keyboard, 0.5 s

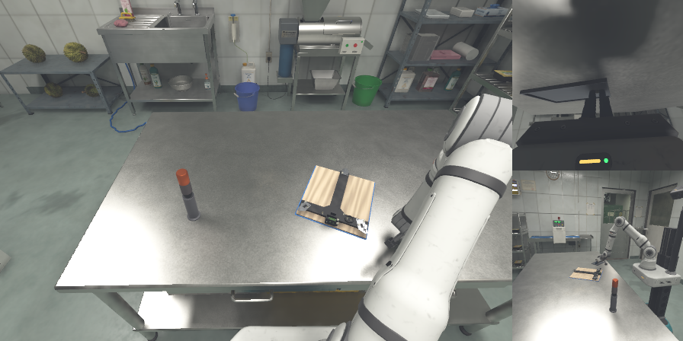R 551 713 476, 61 69 39, -54 0 84, 6. Base. Head 0 43. Camera 731, 0 69 73, 100 0 0

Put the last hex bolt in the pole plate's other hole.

> a3 r17 w5 e1 x3
